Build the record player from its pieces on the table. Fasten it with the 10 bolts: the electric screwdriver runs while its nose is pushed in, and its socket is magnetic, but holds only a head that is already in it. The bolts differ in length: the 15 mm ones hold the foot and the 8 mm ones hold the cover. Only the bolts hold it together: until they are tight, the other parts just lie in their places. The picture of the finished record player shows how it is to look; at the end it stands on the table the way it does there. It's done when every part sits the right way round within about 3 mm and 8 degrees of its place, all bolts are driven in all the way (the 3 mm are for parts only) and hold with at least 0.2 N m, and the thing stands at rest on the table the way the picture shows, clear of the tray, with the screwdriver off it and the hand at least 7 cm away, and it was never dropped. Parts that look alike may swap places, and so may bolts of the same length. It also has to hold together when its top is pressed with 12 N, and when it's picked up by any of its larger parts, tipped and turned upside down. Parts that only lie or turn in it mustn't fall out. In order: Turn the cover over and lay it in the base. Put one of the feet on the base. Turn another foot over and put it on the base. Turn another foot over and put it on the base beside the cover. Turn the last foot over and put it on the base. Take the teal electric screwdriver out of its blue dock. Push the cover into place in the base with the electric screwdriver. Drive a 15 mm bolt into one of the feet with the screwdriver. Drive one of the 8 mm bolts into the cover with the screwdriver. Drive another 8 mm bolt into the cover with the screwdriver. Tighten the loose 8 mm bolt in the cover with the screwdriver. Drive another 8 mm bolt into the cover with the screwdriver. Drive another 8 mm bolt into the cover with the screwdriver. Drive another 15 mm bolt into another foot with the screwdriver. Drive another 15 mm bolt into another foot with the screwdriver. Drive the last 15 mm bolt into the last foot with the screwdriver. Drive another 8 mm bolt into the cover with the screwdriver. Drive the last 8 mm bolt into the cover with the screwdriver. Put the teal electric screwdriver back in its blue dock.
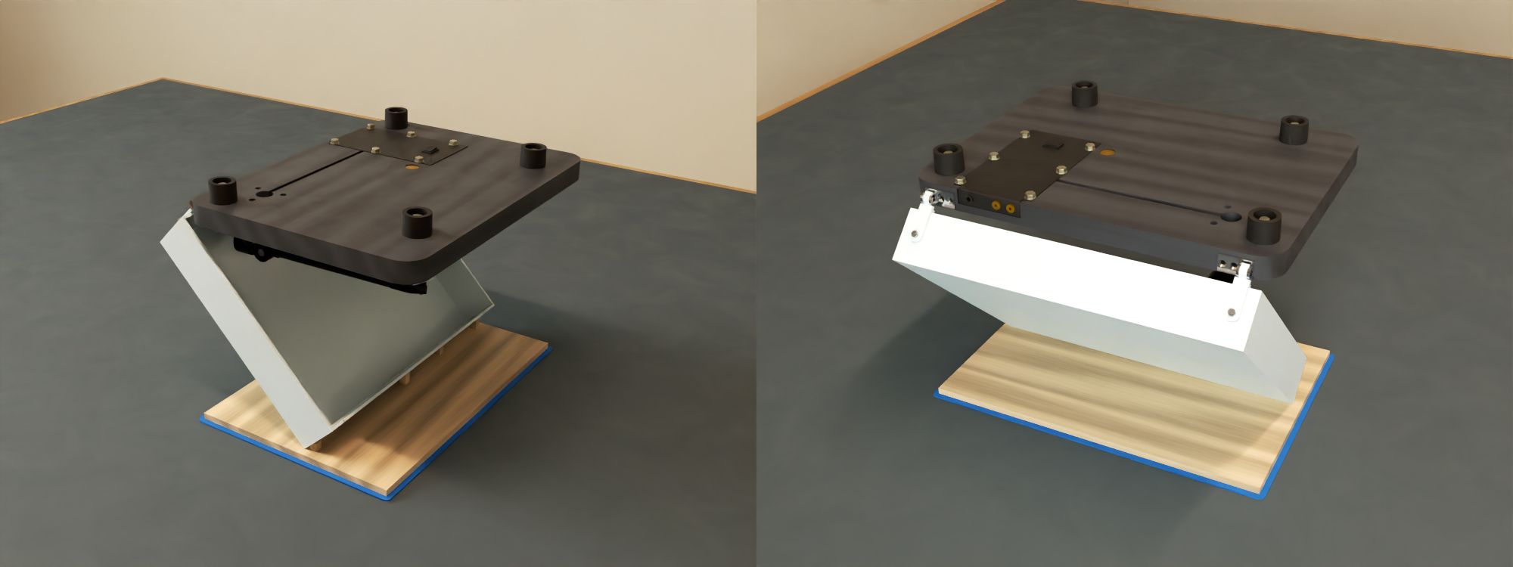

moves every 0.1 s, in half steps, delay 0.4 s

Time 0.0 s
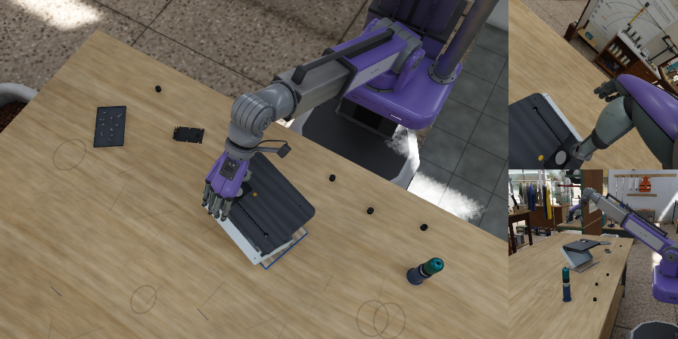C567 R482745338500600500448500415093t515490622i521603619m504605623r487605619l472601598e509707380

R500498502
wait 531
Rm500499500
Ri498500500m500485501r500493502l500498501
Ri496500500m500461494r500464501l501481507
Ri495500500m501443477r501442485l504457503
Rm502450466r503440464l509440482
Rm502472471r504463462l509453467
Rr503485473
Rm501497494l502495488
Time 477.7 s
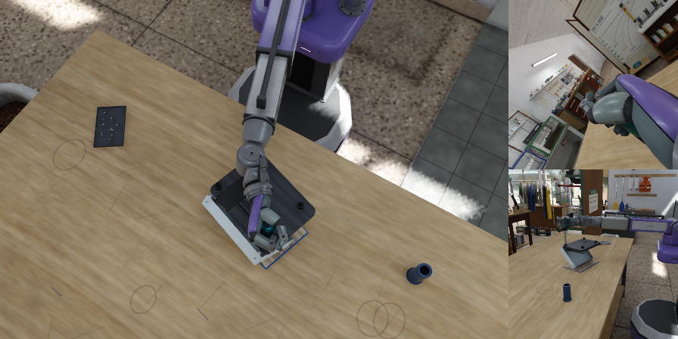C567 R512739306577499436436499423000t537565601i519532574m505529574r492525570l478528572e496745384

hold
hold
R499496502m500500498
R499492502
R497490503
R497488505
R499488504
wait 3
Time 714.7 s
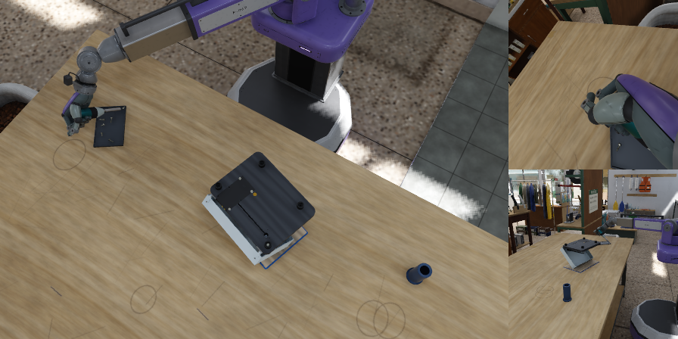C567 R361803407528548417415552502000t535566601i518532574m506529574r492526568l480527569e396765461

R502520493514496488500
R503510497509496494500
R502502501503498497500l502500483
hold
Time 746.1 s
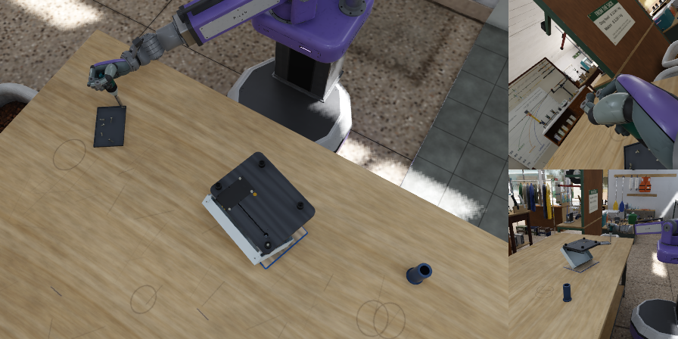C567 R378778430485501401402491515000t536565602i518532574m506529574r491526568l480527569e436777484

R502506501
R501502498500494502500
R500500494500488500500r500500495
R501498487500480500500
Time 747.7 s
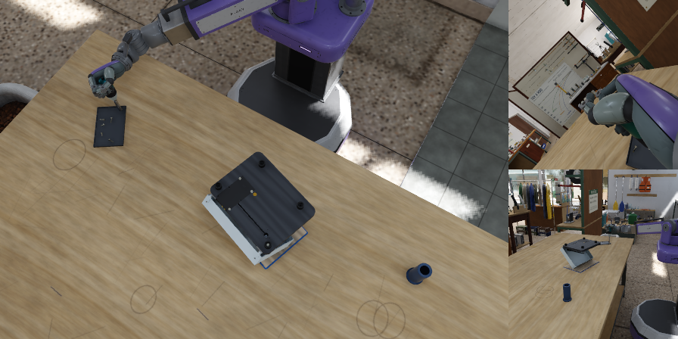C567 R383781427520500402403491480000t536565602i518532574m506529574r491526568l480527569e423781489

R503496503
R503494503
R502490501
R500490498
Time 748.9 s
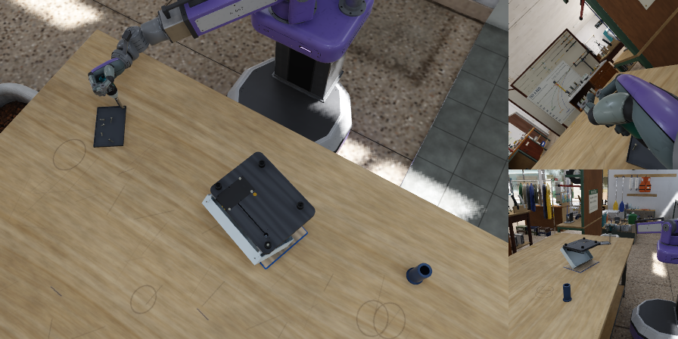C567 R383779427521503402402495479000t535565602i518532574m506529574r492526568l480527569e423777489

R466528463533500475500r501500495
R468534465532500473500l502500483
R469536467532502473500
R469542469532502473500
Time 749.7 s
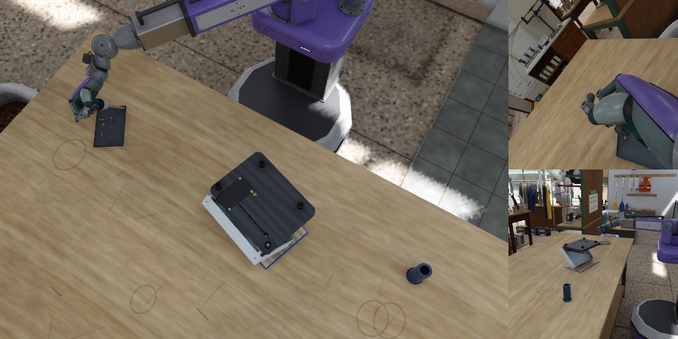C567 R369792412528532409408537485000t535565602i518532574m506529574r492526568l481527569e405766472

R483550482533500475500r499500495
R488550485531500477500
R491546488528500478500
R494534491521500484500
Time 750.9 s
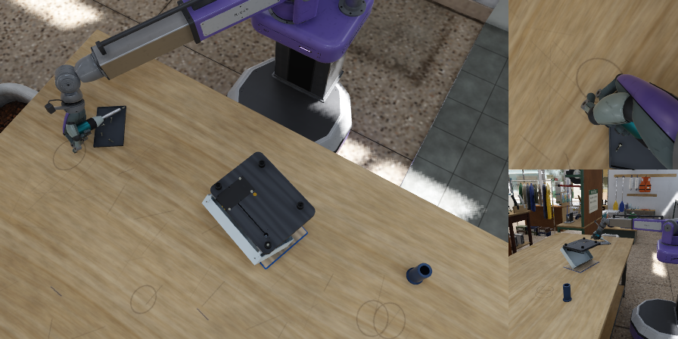C567 R360816403545555430431571511000t535565602i518532574m506529574r491526568l481527569e382768448

Rt497502499
hold
hold
Rt498502499l501500483
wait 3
Rl502500483
hold
hold
Rt499502499r501500495l502500483
hold
hold
Rl502500483
hold
Rr500500496
hold
hold
Rr499500495
Rt498503499l503500483
R505500503507500504500
R509504502514500513500
R511508501518502520500t498502499l502500483
R511508501520502522500
R509506502516502514500
R505504503
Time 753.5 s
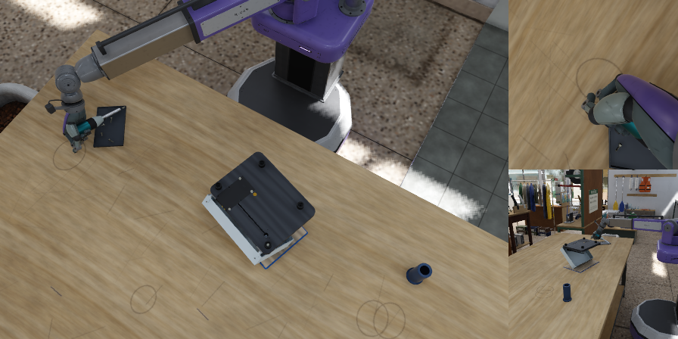C567 R361817403545556430430570512000t534566602i518532574m506529574r491526568l481528569e382768448

R503500503
R503498505r500501496
hold
R503498505
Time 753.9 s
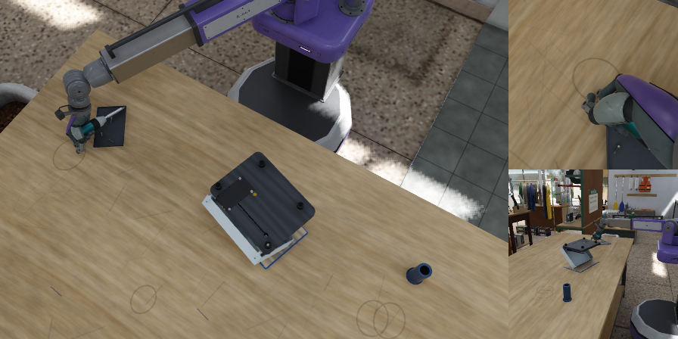C567 R362819403537568437422560520000t534566602i518532574m506529574r491526568l480527569e389767444

R505496503499498496500
R508494500494496491500
R508492500490494486500
R509492502488492485500
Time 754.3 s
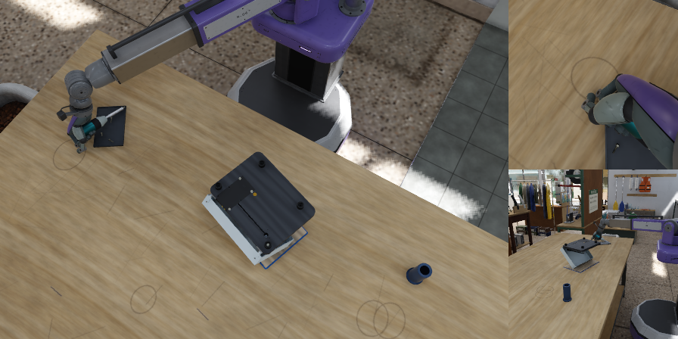C567 R362820404536569437422559520000t534566602i518532574m506529574r492526568l481527569e390768444

R507492502488492486500t498502498r500500495
R507492502488494486500l501500483
R509492502487492481500
R510488499484490477500t498501499
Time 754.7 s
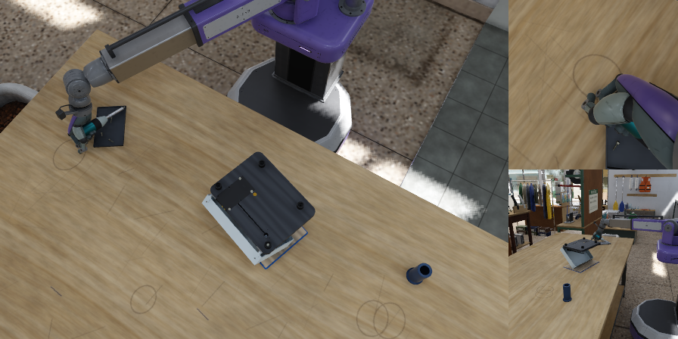C567 R364819403541565436424564516000t534566602i518532574m506529574r492526568l481528569e388768446

R504492501493494489500
R499500502506504509500l502500483
R495504503518510520500t498501500
R493506504521512524500
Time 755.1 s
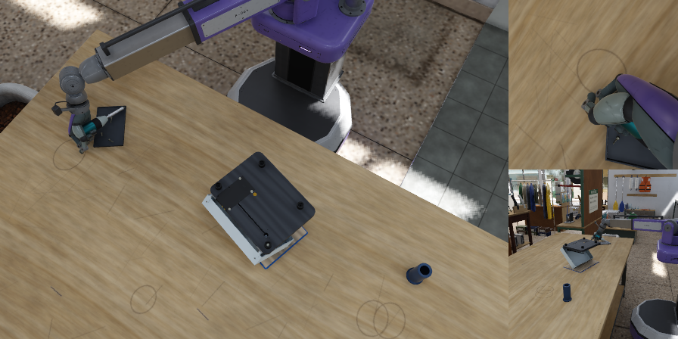C567 R365818403551554433431572506000t534566601i518532574m506529574r492526568l480527569e383769449

R495500503509508512500
R504492501497498495500l502500483
R510486499485490481500
R512486499481488476500t499501500r500499496
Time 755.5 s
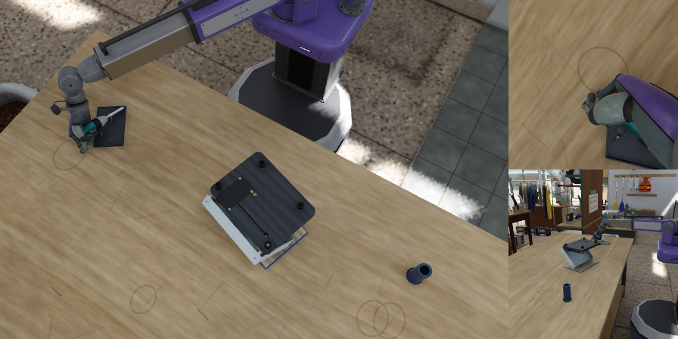C567 R365818403550555434430571507000t534566601i518532574m506529574r492526568l480527569e384769448

R504490501493494487500
R497500505508504506500
R493504504518510520500
R493506504521514526500r500500496
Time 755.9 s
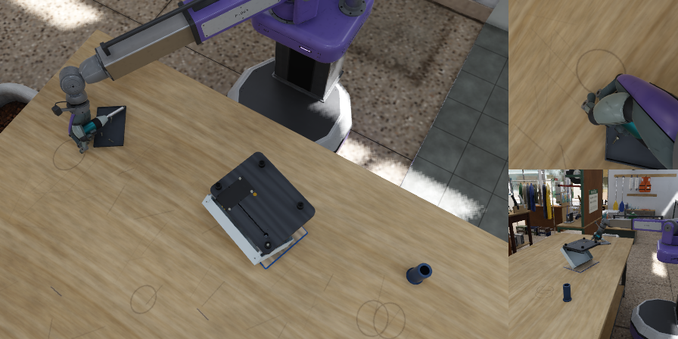C567 R365818403551555433431572506000t534565601i518532574m506529574r492526568l480527569e384769449

R491506504522514528500
R491504506522514528500
R497500505512506514500t499502500
R504494501496498493500l503500483
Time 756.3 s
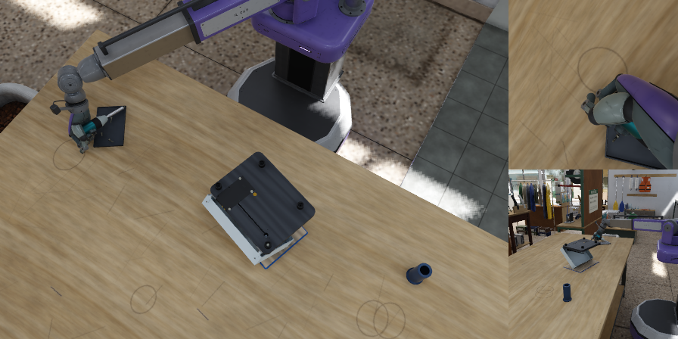C567 R365818403551555433431572507000t535565602i518532574m506529574r492526568l480527569e383769449

R510492498484490479500
R512488499481488476500t499502499
R512488499481488474500t499502498r500501496l502500483
R512486499481488474500
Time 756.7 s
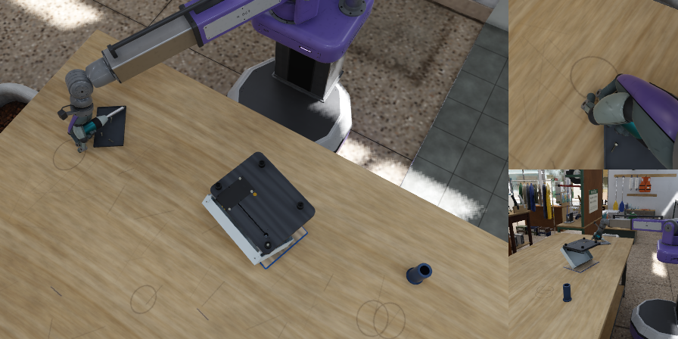C567 R363820404536569437422559520000t535565602i518532574m506529574r492526568l480527569e390768445

R506492500491494488500
R499498502506504509500
R495504503518512520500t499502499
R493506506521514526500
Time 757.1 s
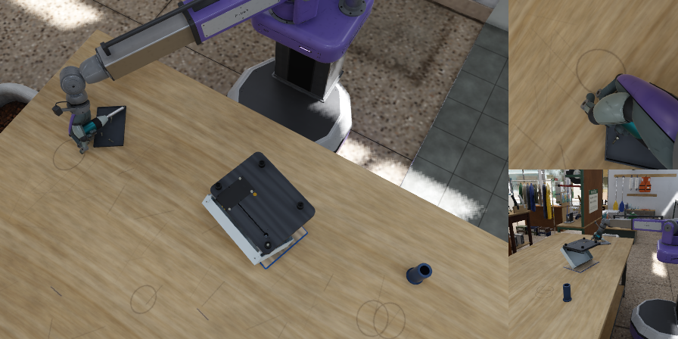C567 R365818403551555433431572506000t535565602i518532574m506529574r492526568l481528569e384769449

R497502505511508512500
R504494501496498493500
R504490501491494488500
R502490501494498493500
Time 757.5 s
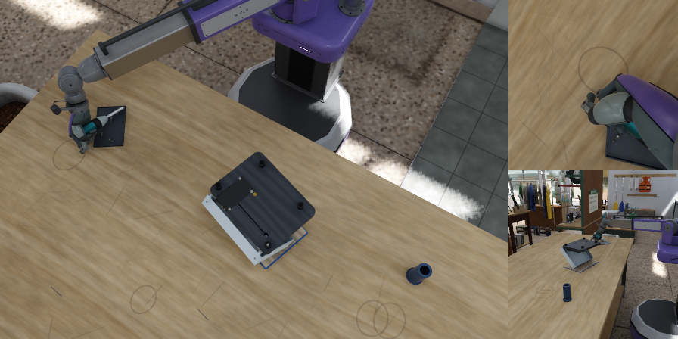C567 R365818403550555434430571506000t535565602i518532574m506529574r492526568l481528569e384769448

R498490499
R494490493
R491486488r499500496l501499483
R490484486
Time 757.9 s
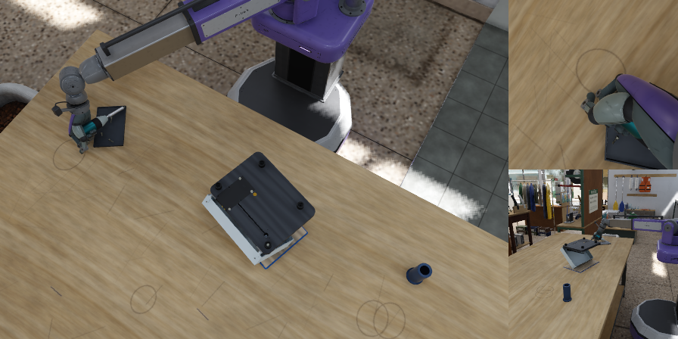C567 R365818403550556434430571507000t535566601i518532574m506529574r492526568l481528569e384769448

R491484488t499501499
R494488493
R497490497l502500483
hold
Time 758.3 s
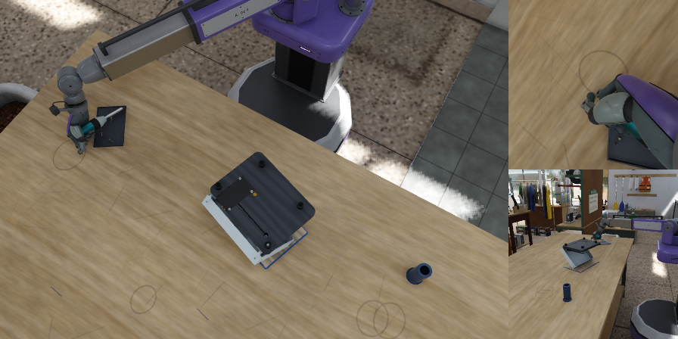C567 R364817402550555433430571507000t535566601i518532574m506529574r492526568l481527569e383768447

Rr500500496
Rt499501500l502500483
hold
hold
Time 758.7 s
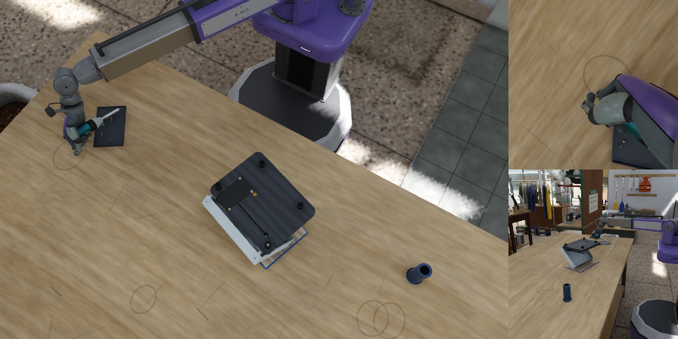C567 R362815400550555433430571507000t535565601i518532574m506529574r491526568l480527569e381767446

Rl502500483
Rr500500496
hold
hold
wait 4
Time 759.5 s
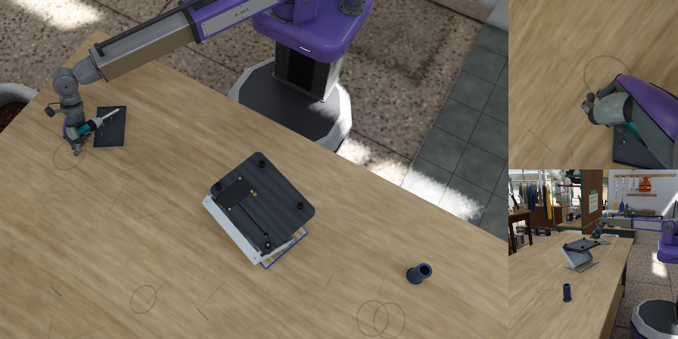C567 R362815400550555433430571507000t535565602i518532574m506529574r492526568l481527569e381766445

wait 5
Rt499502499
hold
hold
Rr500499496
hold
Rt499502500
hold
hold
Rr500500496
hold
Rt498502498l503500483
hold
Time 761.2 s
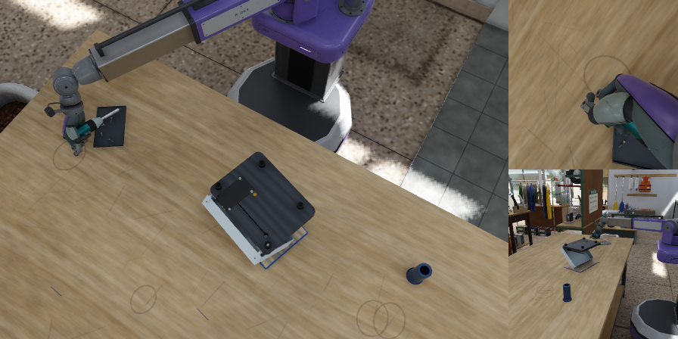C567 R362815400550555433430571507000t536565602i518532574m506529574r492526568l481527569e381766445

hold
Rl502500483
R502492501r500501496
R506486499500498500500
R512478491496496501500t499501499
R523470484495496503500
R534462473491494506500
R547452465487492507500l501499483
R559444458484490508500t499501500
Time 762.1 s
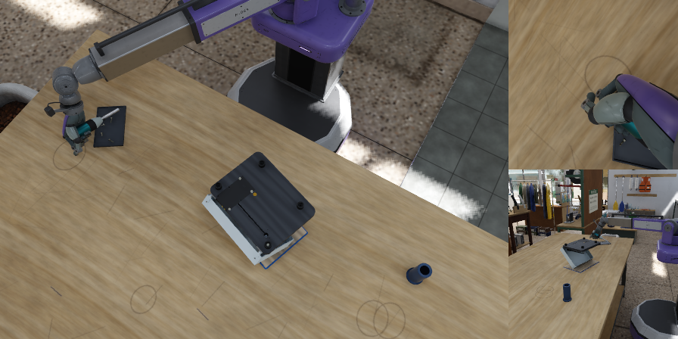C567 R363813399550555433430571506000t535566601i518532574m506529574r492526568l481528569e381766445

R569440455482490511500
R577440453480490511500l502500483
R578440451478490512500
R578442449476488512500
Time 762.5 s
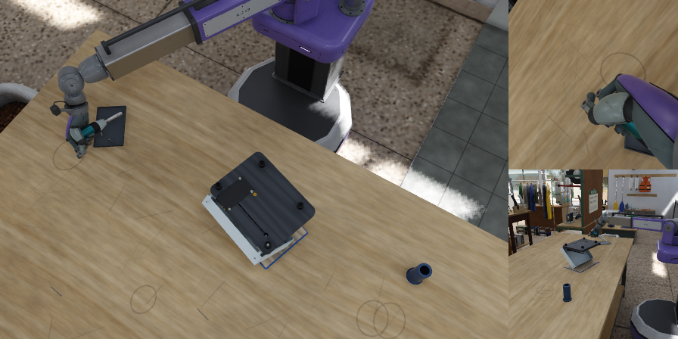C567 R370806393551551431427569497000t535566601i518532574m506529574r492526568l480527569e387762444

R578444449476488512500
R580446450476490512500
R585442451476490512500
R584440456478490512500r499500496
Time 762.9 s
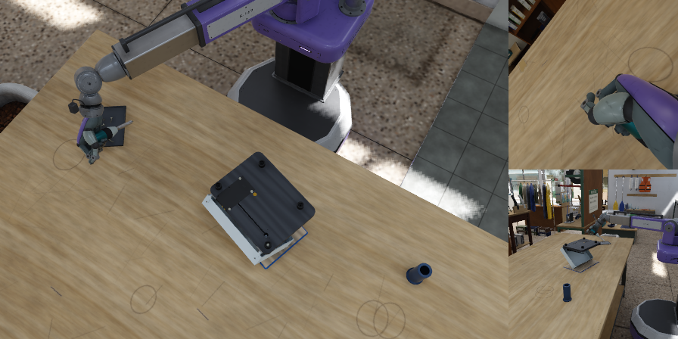C567 R385794383552546428423561482000t535565602i518532574m506529574r492526568l481527569e401757440

R584440456478490512500l502500483
R581440454476490512500
R579440455476488512500
R578438457478488512500
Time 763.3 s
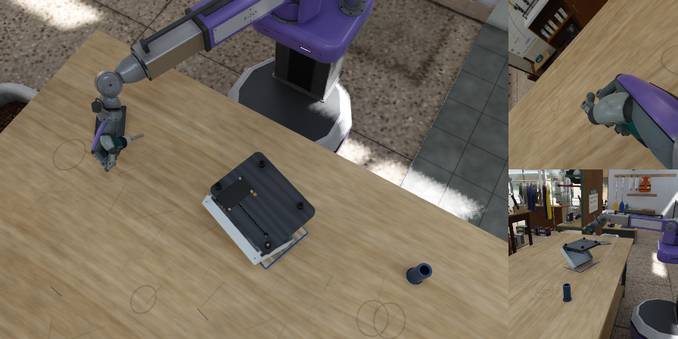C567 R401783372554538425419549467000t535565602i518532574m506529574r492526568l481527569e416754437

R580436459479488514500
R581438461479488514500
R583438462476488512500r500500496
R584436464476490512500
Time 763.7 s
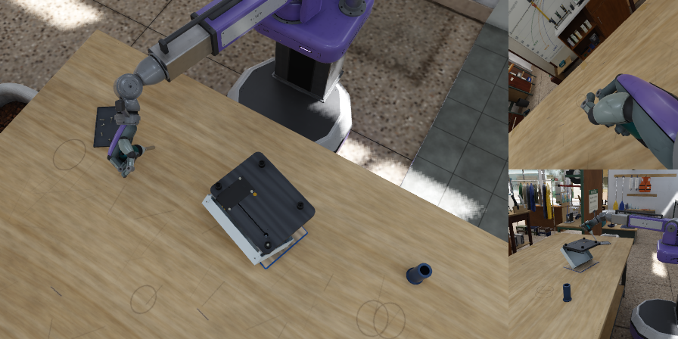C567 R418771362557531424419536454000t535565602i518532574m506529574r491526568l480527569e429750433

R584434466476490510500
R585434468478490510500
R587436469477490508500r500500496
R588438471479492505500
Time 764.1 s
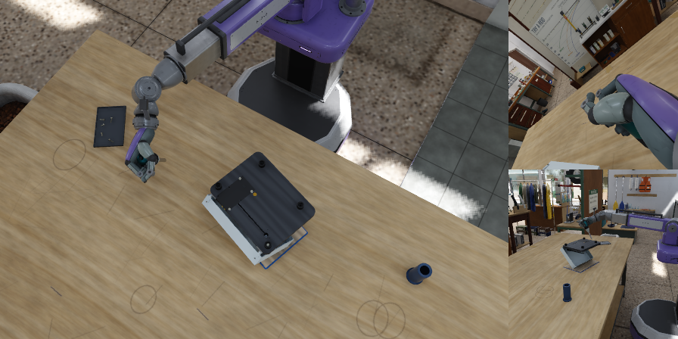C567 R434759354560525424420520443000t535565602i518532574m506529574r491526568l480527569e441746428

R586440472478494504500t499501500
R584446474480496501500
R583454477480496501500t499500500
R574466483484496500500
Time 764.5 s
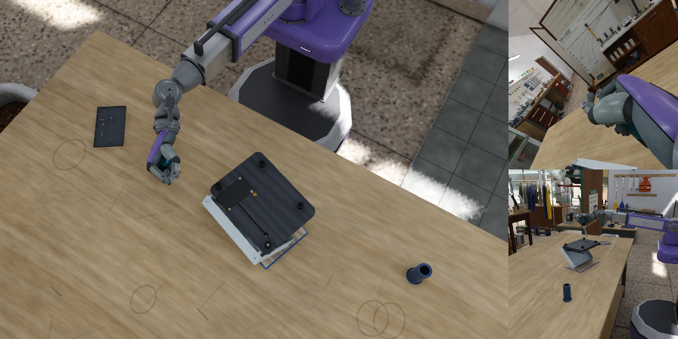C567 R452746346564517425423505436000t535565602i518532574m506529574r491526568l480527569e454743424

R563478488487498499500r501500496
R547492492491498498500
R534502495493498498500
R518508499
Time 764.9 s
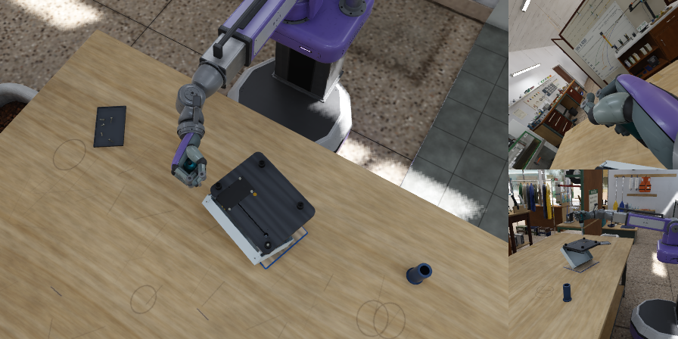C567 R469736341566507425425495434000t535565602i518532574m506529574r491526568l480527569e467740419

R507510502498500500500r500500496
R501510504
Rr499500496
R499502504
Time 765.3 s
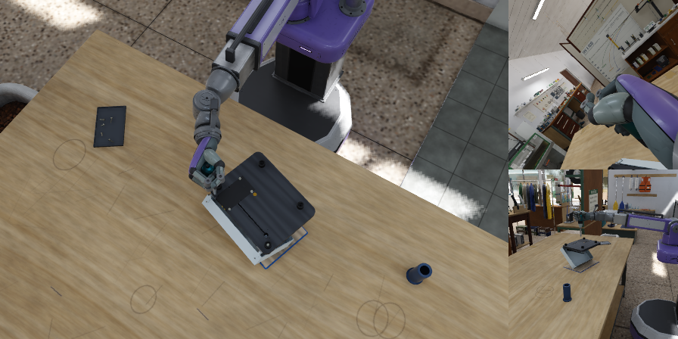C567 R478735338567501425426492434000t535565602i518532574m506529574r492526568l480527569e475742417

R499498504
hold
hold
hold
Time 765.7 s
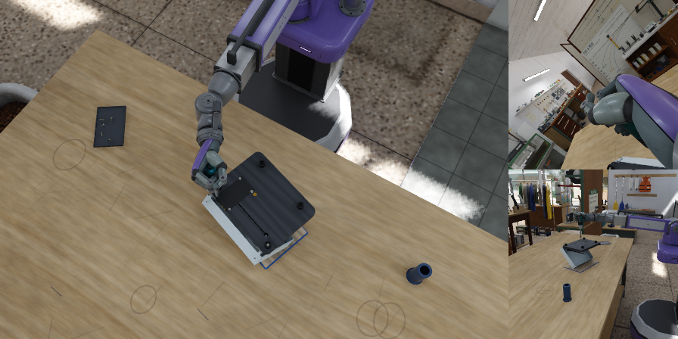C567 R478737339566501425426491434000t535565602i518532574m506529574r492526568l480527569e476745417

hold
hold
Rr500500496
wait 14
Rr501500496
hold
hold
Rr500500496
hold
hold
hold
R499498502
R499500502r499500496
hold
hold
R499500504
R499502504
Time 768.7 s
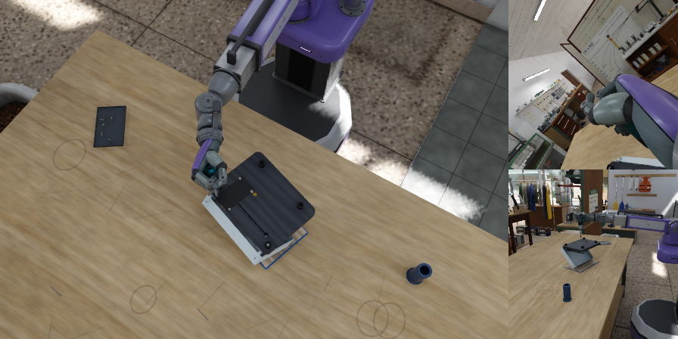C567 R478737339566501425426491434000t535565602i518532574m506529574r492526568l480527569e476745417

R501504504
R500504502
hold
Rr500501496
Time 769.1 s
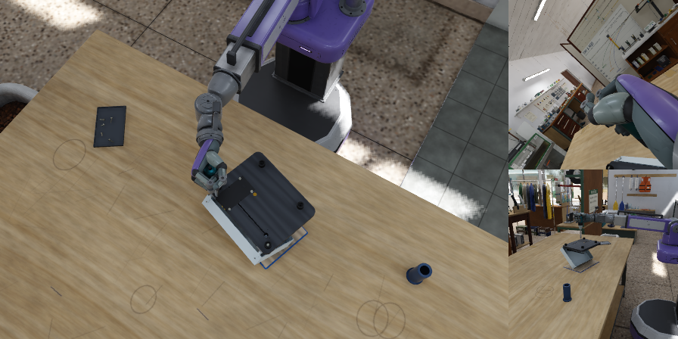C567 R478738339566501425426491434000t535565602i518532574m506529574r491526568l480527569e476745417

R501496504
hold
R500498502
R500500502
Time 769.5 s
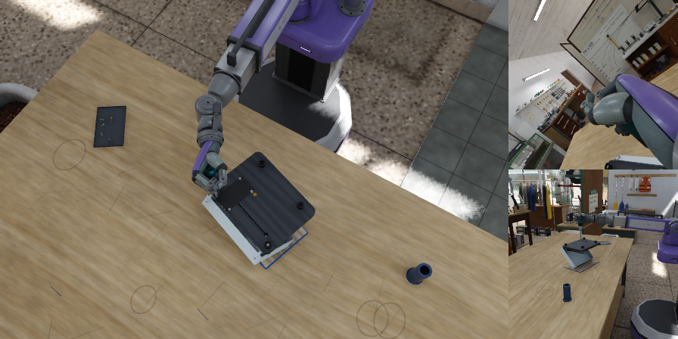C567 R478739339566501425426491434000t535565602i518532574m506529574r491526568l480527569e476746417

R500502502r500500496
R501502504
hold
hold
hold
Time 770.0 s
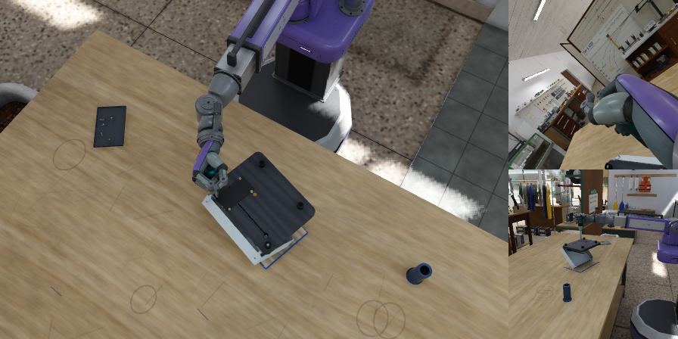C567 R478739339566501425426491434000t535565602i518532574m506529574r491526568l480527569e476746417

hold
Rt498501500r500500496
hold
Rt498502499
Rt498502499
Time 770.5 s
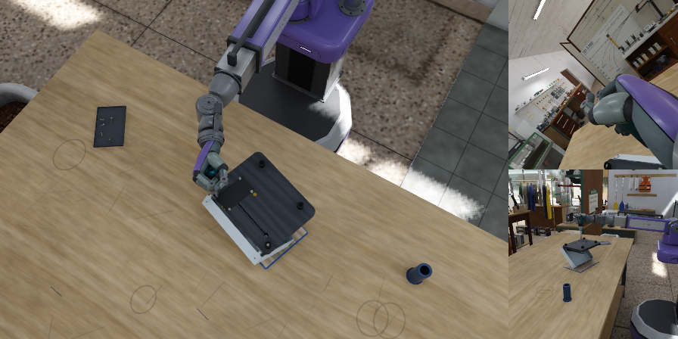C567 R479740339567502425426491434000t535565602i518532574m506529574r492526568l481527569e476746417

hold
hold
Rt498502499
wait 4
Rt498502499
hold
R499502502t497502499
hold
R499504502
hold
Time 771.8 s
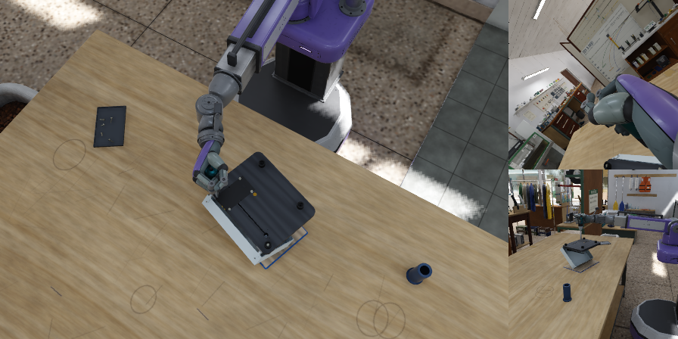C567 R479740339567502425426491434000t535565602i518532574m506529574r492526568l481527569e476746417

hold
R500502502t498502499
R500504502
hold
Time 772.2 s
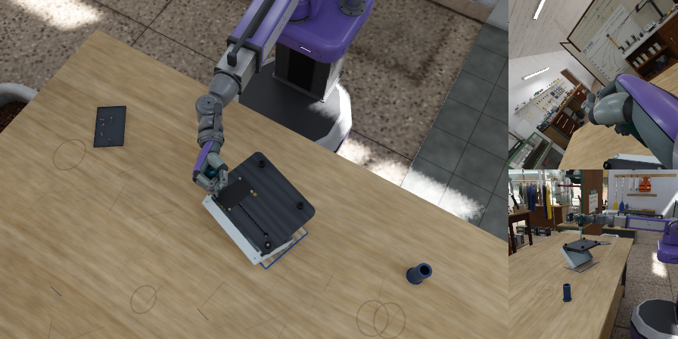C567 R479740339567502425426491434000t534565602i518532574m506529574r492526568l481527569e476747417

R498504500
hold
hold
R499504502
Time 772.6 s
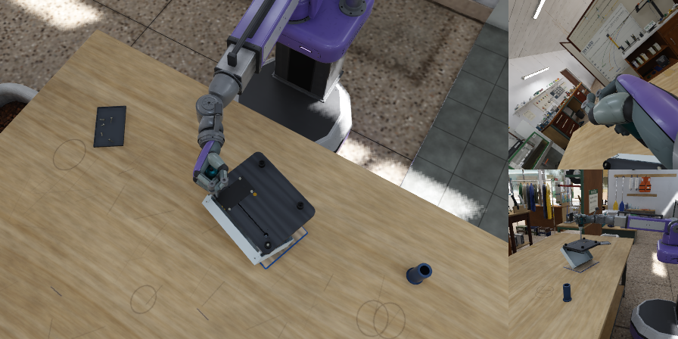C567 R479740339567502425426491434000t534565602i518532574m506529574r492526568l481528569e476747418

Rt499502499
hold
hold
R499504502
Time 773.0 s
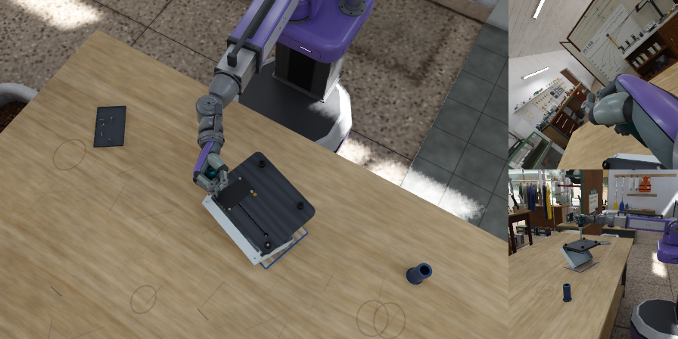C567 R479741339567502425426491434000t534565602i518532574m506529574r492526568l481528569e476747417

Rr499499496
hold
R498504500
hold
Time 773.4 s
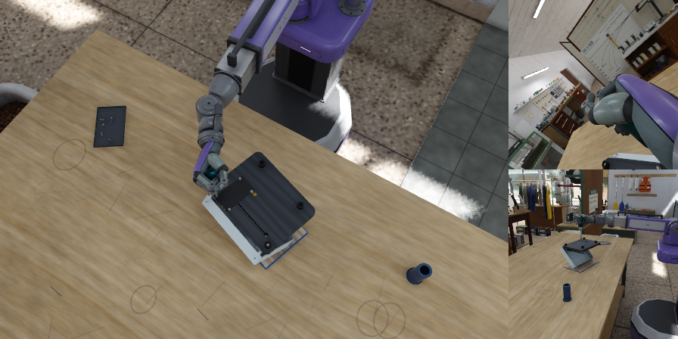C567 R479741339567502425426491434000t535565602i518532574m506529574r492526568l481528569e476747417

Rt498502499
R499504502
Rr500500496
hold
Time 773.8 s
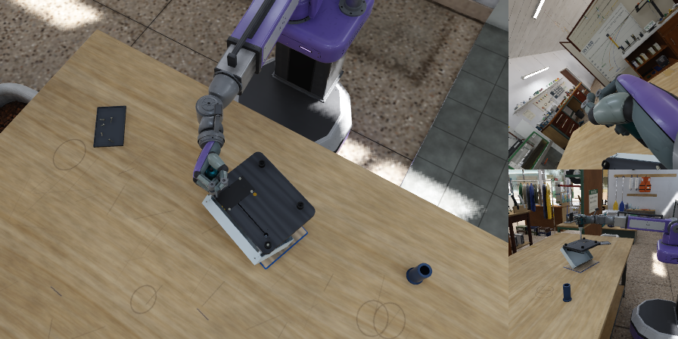C567 R479741339567502425426491434000t535565602i518532574m506529574r492526568l481528569e476748417

R498504500
hold
R499504502
Rr499501496
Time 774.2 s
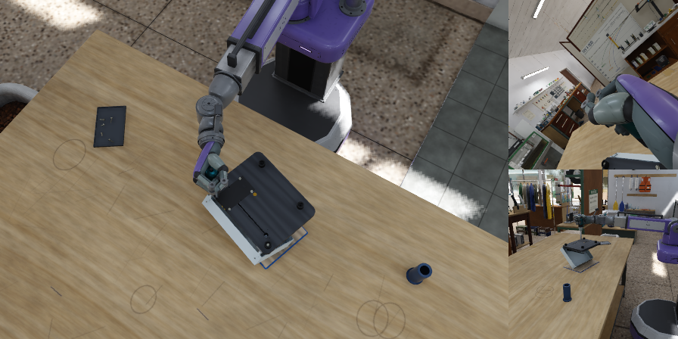C567 R479742339567503425426491434000t535565602i518532574m506529574r492526568l481528569e476748417

R499506502
hold
Rl501499483
R498504500
